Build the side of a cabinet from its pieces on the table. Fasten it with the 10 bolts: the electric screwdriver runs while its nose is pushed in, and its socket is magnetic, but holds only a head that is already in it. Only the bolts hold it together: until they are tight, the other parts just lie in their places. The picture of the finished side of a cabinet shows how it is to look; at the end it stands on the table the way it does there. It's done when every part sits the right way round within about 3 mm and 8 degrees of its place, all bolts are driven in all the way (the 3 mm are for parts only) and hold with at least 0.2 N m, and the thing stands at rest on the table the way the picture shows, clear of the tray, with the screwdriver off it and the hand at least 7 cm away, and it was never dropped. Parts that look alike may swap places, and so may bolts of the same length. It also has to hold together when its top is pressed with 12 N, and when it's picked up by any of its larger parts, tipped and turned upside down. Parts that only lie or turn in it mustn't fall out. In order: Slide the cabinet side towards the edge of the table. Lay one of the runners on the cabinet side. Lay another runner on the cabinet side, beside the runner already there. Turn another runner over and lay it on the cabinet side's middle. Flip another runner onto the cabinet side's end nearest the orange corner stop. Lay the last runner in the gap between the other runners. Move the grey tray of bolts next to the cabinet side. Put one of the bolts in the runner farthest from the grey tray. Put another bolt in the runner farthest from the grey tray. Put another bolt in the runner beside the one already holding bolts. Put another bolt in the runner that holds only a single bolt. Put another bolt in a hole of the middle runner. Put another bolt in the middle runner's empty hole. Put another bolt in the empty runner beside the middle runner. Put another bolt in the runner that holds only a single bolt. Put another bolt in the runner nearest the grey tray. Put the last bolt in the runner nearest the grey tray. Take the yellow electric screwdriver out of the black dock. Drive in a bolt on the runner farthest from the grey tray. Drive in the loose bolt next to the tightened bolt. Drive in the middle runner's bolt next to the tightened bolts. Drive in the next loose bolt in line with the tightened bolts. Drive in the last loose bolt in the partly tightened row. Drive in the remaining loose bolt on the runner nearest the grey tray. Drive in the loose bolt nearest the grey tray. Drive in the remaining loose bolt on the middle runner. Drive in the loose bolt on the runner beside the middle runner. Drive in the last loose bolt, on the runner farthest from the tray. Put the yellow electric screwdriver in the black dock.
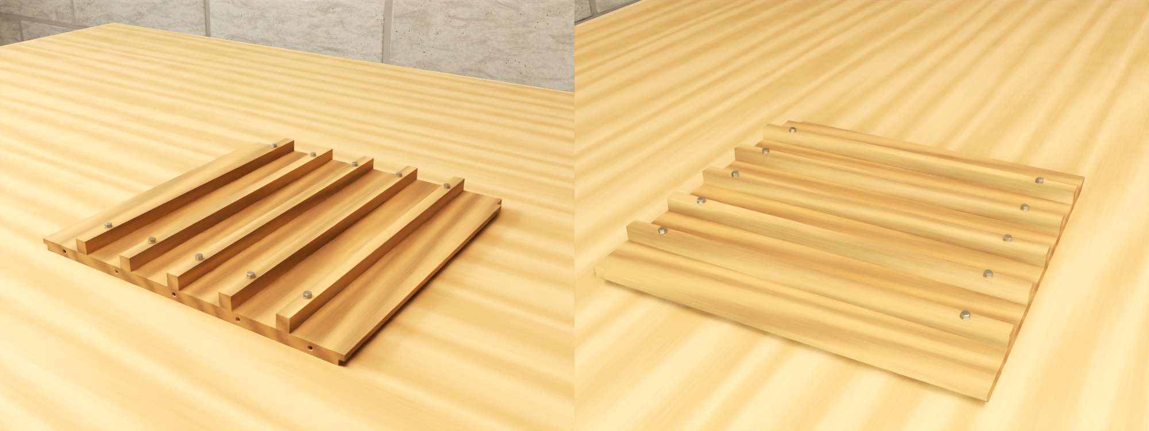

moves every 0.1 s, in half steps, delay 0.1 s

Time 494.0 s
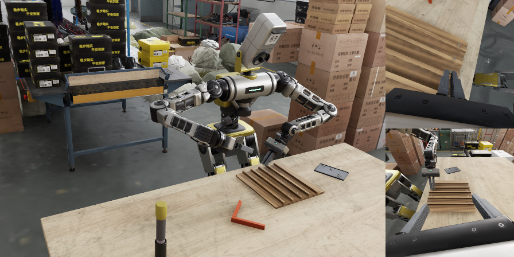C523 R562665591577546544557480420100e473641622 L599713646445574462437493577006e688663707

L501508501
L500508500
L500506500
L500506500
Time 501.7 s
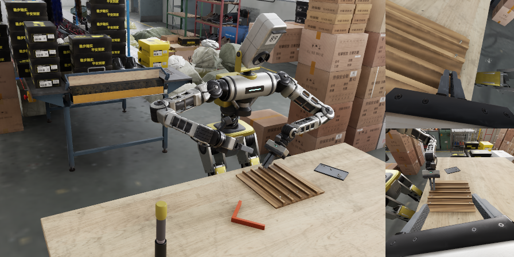C523 R562665591577546544557480420100e473641622 L599717646445574462437493577006e686668711

hold
hold
hold
hold
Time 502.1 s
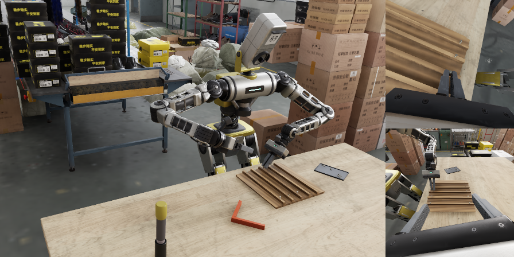C523 R562665591577546544557480420100e473641622 L599717646445574462437493577006e686668711

hold
hold
hold
hold
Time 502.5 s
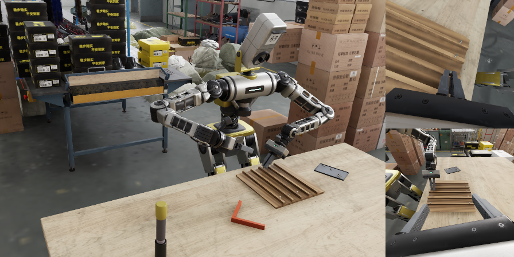C523 R562665591577546544557480420100e473641622 L599717646445574462437493577006e686668711

hold
hold
hold
hold
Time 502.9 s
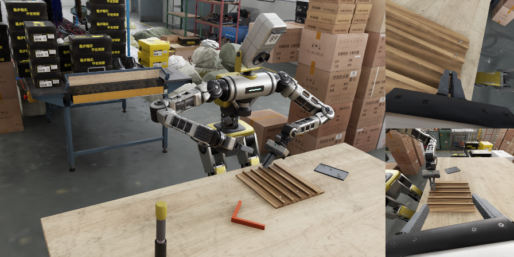C523 R562665591577546544557480420100e473641622 L599717646445574462437493577006e686668711

hold
hold
hold
hold
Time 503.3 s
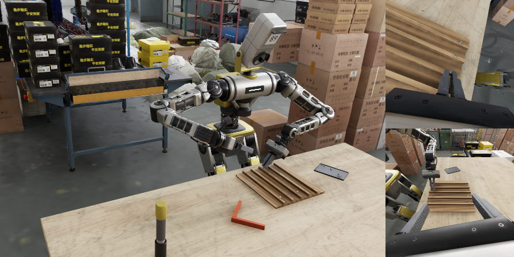C523 R562665591577546544557480420100e473641622 L599717646445574462437493577006e686668711

hold
hold
hold
hold
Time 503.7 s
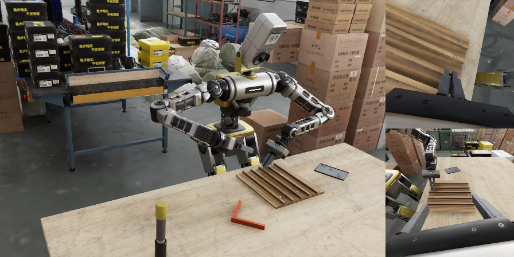C523 R562665591577546544557480420100e473641622 L599717646445574462437493577006e686668711

hold
hold
hold
hold
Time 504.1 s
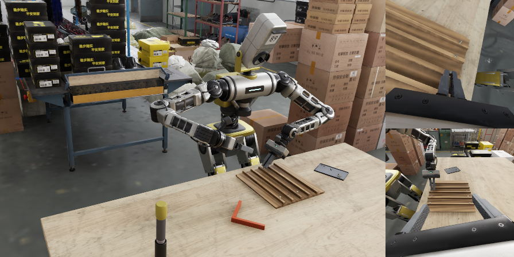C523 R562665591577546544557480420100e473641622 L599717646445574462437493577006e686668711

hold
hold
hold
hold
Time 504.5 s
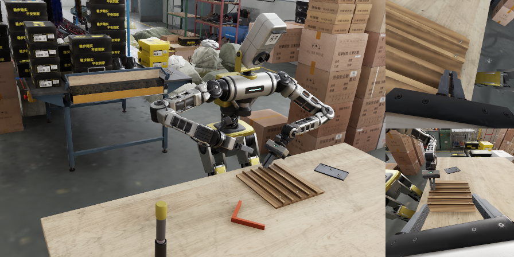C523 R562665591577546544557480420100e473641622 L599717646445574462437493577006e686668711

hold
hold
hold
hold
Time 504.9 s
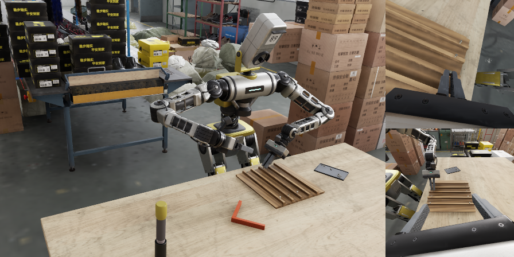C523 R562665591577546544557480420100e473641622 L599717646445574462437493577006e686668711

hold
hold
hold
hold
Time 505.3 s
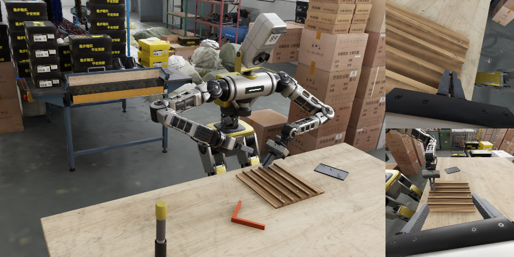C523 R562665591577546544557480420100e473641622 L599717646445574462437493577006e686668711

hold
hold
hold
hold
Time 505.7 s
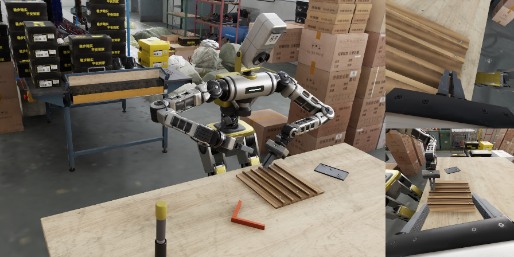C523 R562665591577546544557480420100e473641622 L599717646445574462437493577006e686668711

hold
hold
hold
hold
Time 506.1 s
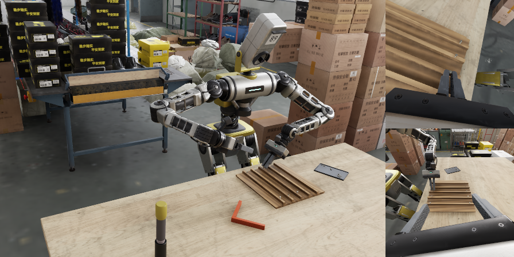C523 R562665591577546544557480420100e473641622 L599717646445574462437493577006e686668711

hold
hold
hold
hold
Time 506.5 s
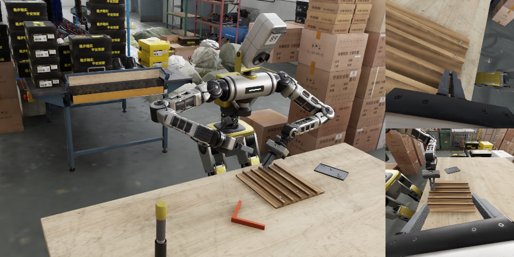C523 R562665591577546544557480420100e473641622 L599717646445574462437493577006e686668711

hold
hold
hold
hold
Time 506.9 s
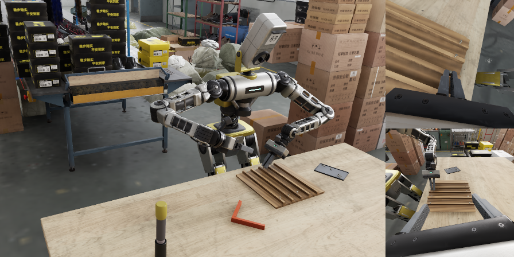C523 R562665591577546544557480420100e473641622 L599717646445574462437493577006e686668711

hold
hold
hold
hold
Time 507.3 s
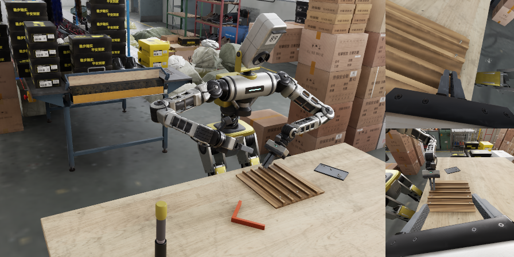C523 R562665591577546544557480420100e473641622 L599717646445574462437493577006e686668711

hold
hold
hold
hold
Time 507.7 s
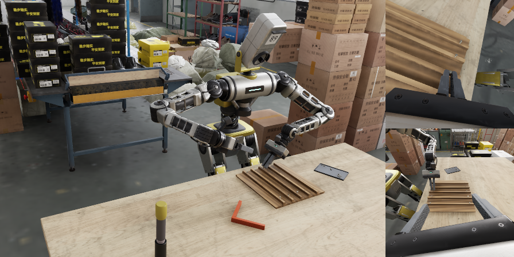C523 R562665591577546544557480420100e473641622 L599717646445574462437493577006e686668711

hold
hold
hold
hold
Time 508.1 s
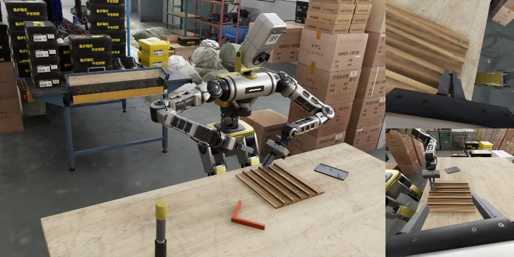C523 R562665591577546544557480420100e473641622 L599717646445574462437493577006e686668711

hold
hold
hold
hold
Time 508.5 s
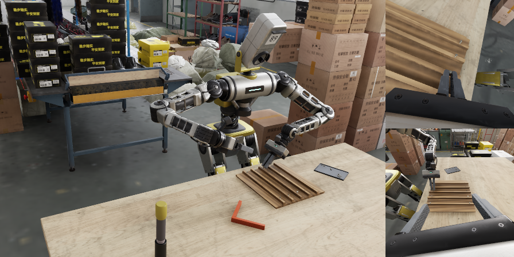C523 R562665591577546544557480420100e473641622 L599717646445574462437493577006e686668711

hold
hold
hold
hold
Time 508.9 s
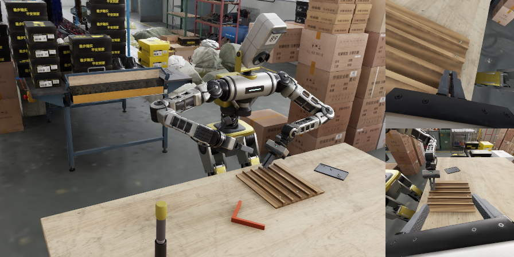C523 R562665591577546544557480420100e473641622 L599717646445574462437493577006e686668711

hold
hold
hold
hold
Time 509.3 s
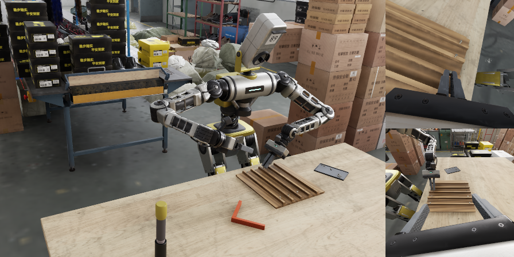C523 R562665591577546544557480420100e473641622 L599717646445574462437493577006e686668711

hold
hold
hold
hold
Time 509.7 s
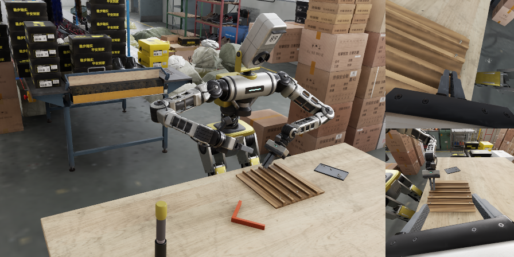C523 R562665591577546544557480420100e473641622 L599717646445574462437493577006e686668711

hold
hold
hold
hold
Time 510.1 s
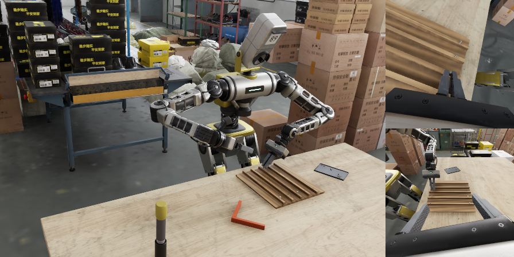C523 R562665591577546544557480420100e473641622 L599717646445574462437493577006e686668711

hold
hold
hold
hold
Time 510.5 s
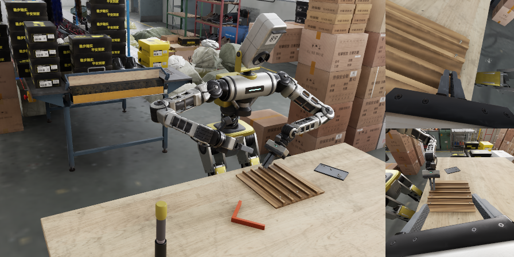C523 R562665591577546544557480420100e473641622 L599717646445574462437493577006e686668711

hold
hold
hold
hold
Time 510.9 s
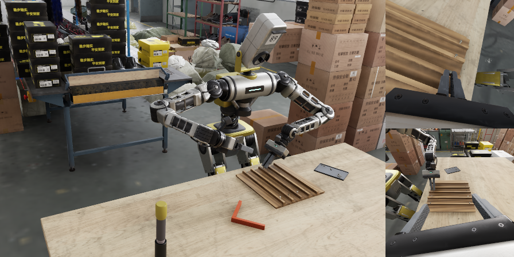C523 R562665591577546544557480420100e473641622 L599717646445574462437493577006e686668711

hold
hold
hold
hold
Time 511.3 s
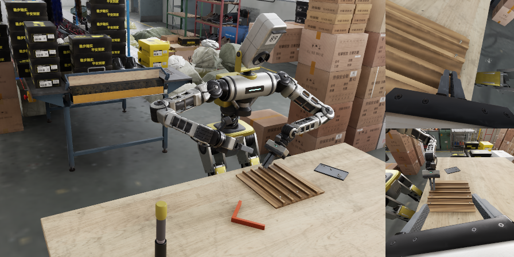C523 R562665591577546544557480420100e473641622 L599717646445574462437493577006e686668711

hold
hold
hold
hold
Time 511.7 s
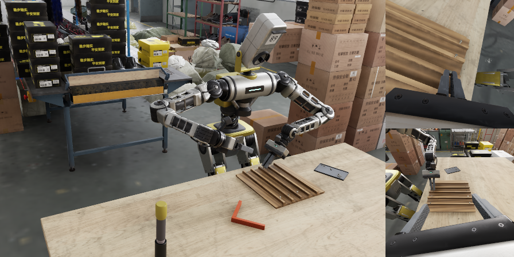C523 R562665591577546544557480420100e473641622 L599717646445574462437493577006e686668711

L500500500500500500515
L500500500500500500514
hold
hold
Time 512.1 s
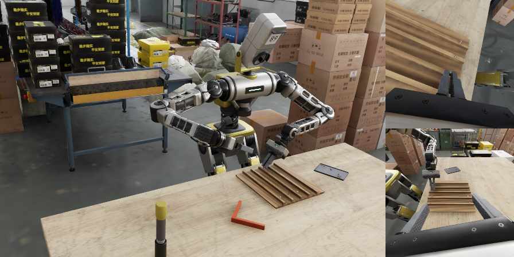C523 R562665591577546544557480420100e473641622 L599717646445574462437493577006e686668711

hold
hold
hold
L501494501
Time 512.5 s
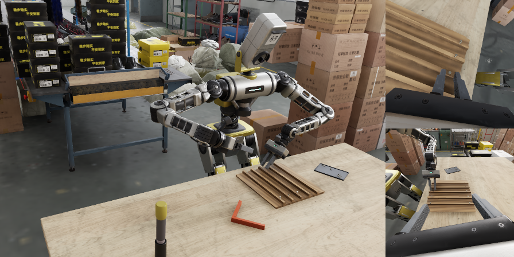C523 R562665591577546544557480420100e473641622 L599717646445574462437493577020e686668711

L504484502
L514472503499504496500
L525462503497510489500
L550464500492522474500
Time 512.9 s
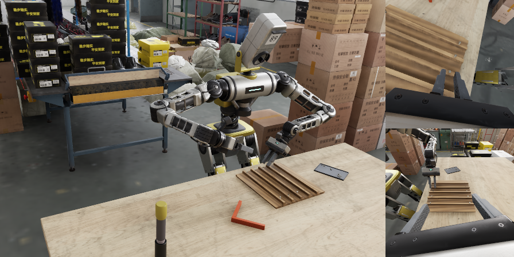C523 R562665591577546544557480420100e473641622 L602712647446575463439495579020e688666711

L572468497488532462500
L589478500485540453500
L598484503486546447500
L603488501486548445500
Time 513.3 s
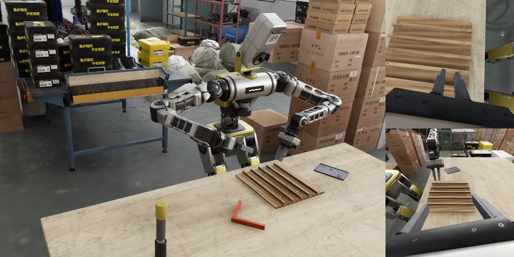C523 R562665591577546544557480420100e473641622 L618706647461586467463519591020e693653711

L605492499483548444500
L609496501481548443500
L610500505484548443500
L610504502484548443500
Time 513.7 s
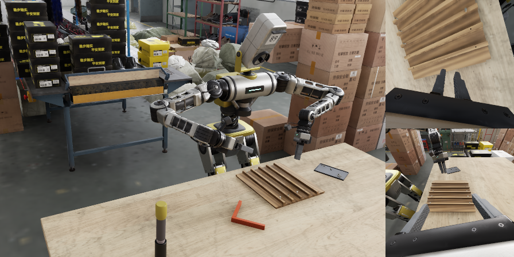C523 R562665591577546544557480420100e473641622 L642704647487593464510537592020e697643718

L608508497481548443500
L605512497483546444500
L605514497483546444500
L605518497483548444500
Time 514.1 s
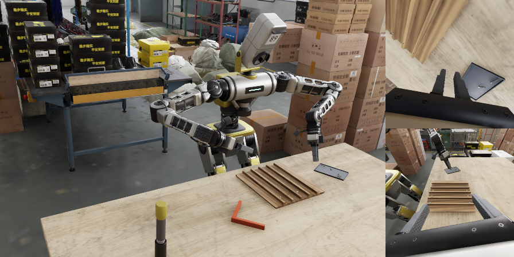C523 R561665591577546544557480420100e473641622 L668707647514586450562532572020e698639732

L603520498483546444500e495492552
L593522496484542449500
L581524495485538453500
L560530496489530466500
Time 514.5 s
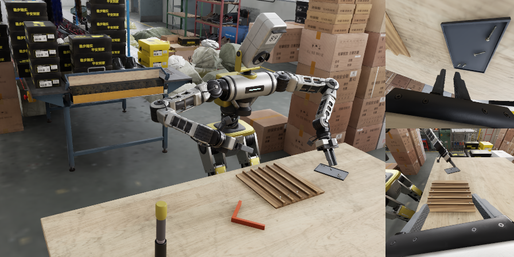C523 R561665591577546544557480420100e473640622 L687711646525573436587512547020e697638740

L538532499493520479500
L518528502497508489500
L506520500499502496500
hold
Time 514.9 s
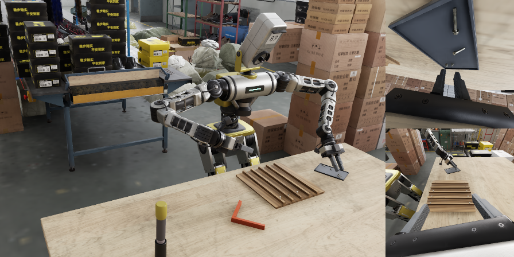C523 R562665591577546544557480420100e473640622 L694718646527566430593500536020e697641742

L500502500
hold
hold
hold
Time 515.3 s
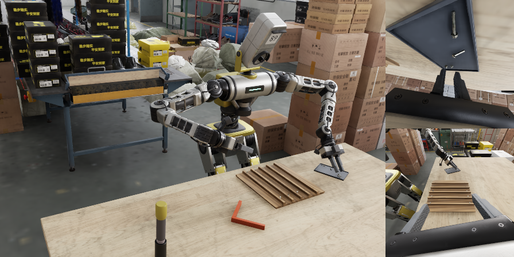C523 R562665591577546544557480420100e473640622 L694718646527566430594500535020e697641742

hold
hold
hold
hold
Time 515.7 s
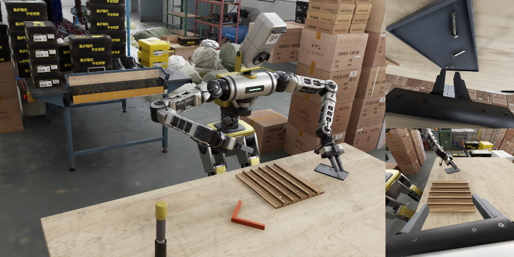C523 R562665591577546544557480420100e473640622 L694718646527566430593500536020e697641742

hold
hold
hold
hold
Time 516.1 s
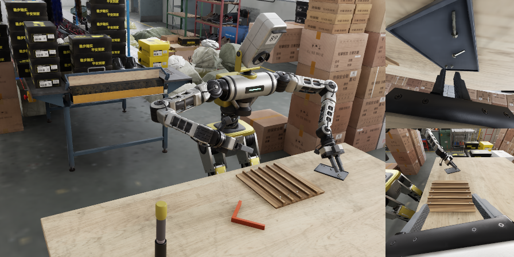C523 R562665591577546544557480420100e473640622 L694718646527566430593500536020e697641742

hold
hold
hold
hold
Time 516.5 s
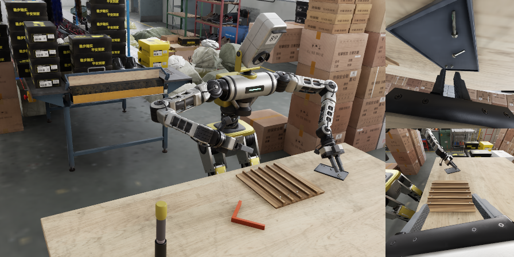C523 R562665591577546544557480420100e473640622 L694718646527566430593500536020e697641742

hold
hold
hold
hold
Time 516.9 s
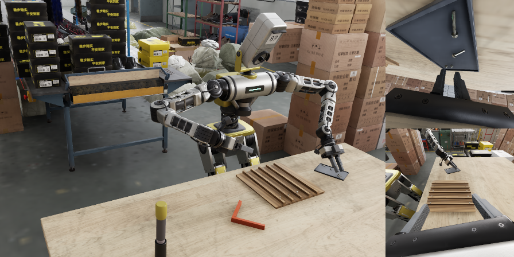C523 R562665591577546544557480420100e473640622 L694718646527566430593500536020e697641742

L500500500500500500495
L500502500500492500500
L503506500500484500497
L503510500500484500500
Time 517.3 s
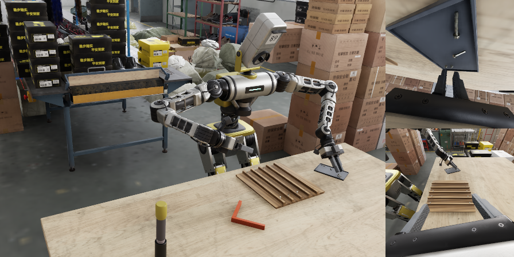C523 R562665591577546544557480420100e473640622 L694719646529566431592500539013e697642741

L503510500500488500500
L501510499
L501514499500498500500
L501514501
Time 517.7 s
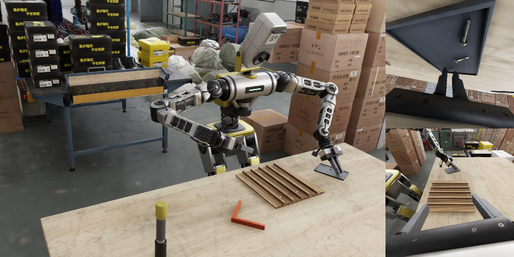C523 R562665591577546544557480420100e473640622 L695721646534566433589500546013e697644739

L501510501
hold
hold
L499506501501500501487
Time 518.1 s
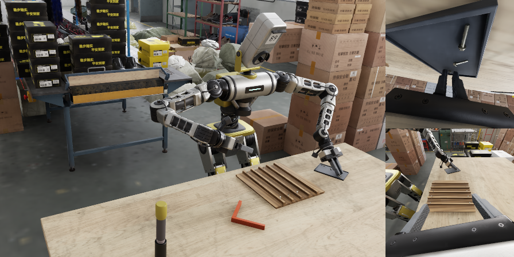C523 R561665591577546544557480420100e473640622 L695722646535565433589500546013e697645738

hold
hold
hold
hold
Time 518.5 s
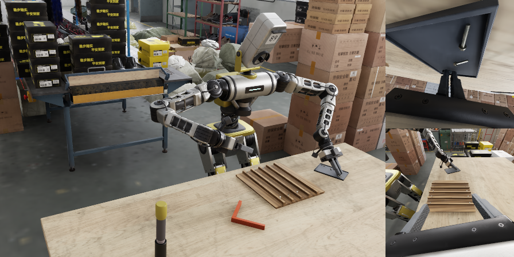C523 R561665591577546544557480420100e473640622 L695722646535566433589500546006e697645738

hold
hold
hold
hold
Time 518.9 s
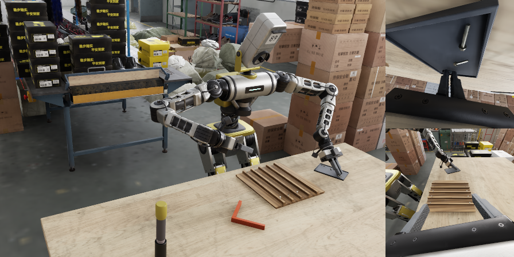C523 R561665591577546544557480420100e473640622 L695722646535566433589500546006e697645738

hold
hold
hold
hold
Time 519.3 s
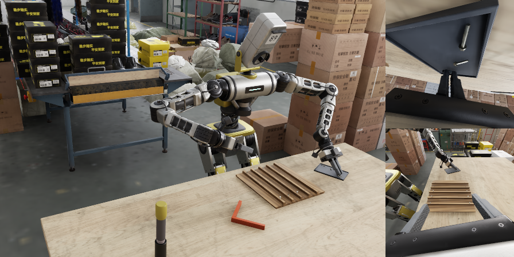C523 R561665591577546544557480420100e473640622 L695722646535566433589500546006e697645738

hold
hold
hold
hold
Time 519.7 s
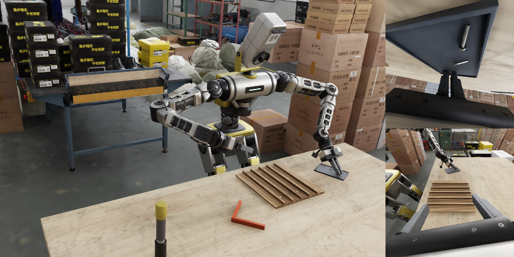C523 R561665591577546544557480420100e473640622 L695722646535566433589500546006e697645738

hold
hold
hold
hold
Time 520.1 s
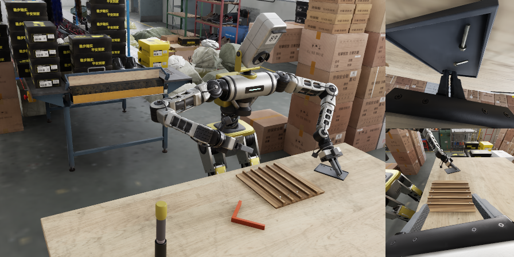C523 R561665591577546544557480420100e473640622 L695722646535566433589500546006e697645738

hold
hold
hold
hold
